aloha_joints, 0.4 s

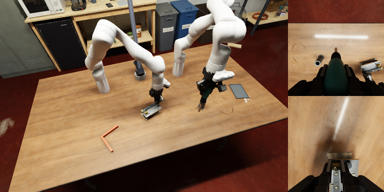R joints 27 44 -37 97 33 51 30, 368 33 88, 0 -1 -100, 95 31 0, 16. L joints -10 35 -42 62 23 90 153, 572 230 333, 1 0 -100, 0 -100 0, 35. Camera 1001 -186 923, -64 13 -76, 26 96 -5
[-0.170, 0.602, -0.741, 1.086, 0.399, 1.575, 2.671, 0.42, 0.472, 0.763, -0.647, 1.686, 0.574, 0.895, 0.524, 0.19]

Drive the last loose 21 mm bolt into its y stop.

[-0.169, 0.602, -0.741, 1.082, 0.399, 1.579, 2.671, 0.30, 0.474, 0.769, -0.642, 1.688, 0.578, 0.887, 0.522, 0.00]
